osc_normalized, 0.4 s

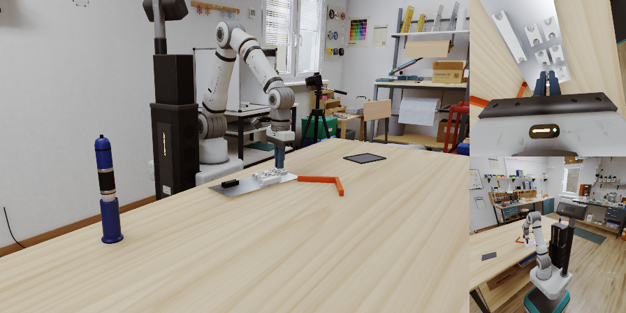R -77 -443 806, 0 0 -100, 44 90 0, 6. Base. Camera -1099 -1081 1147, 75 61 -25, 63 -77 0

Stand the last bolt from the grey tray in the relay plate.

[0.007, 0.014, -0.046, -0.001, 0.000, -0.029, 1.00, 0.000, 0.000, 0.000]
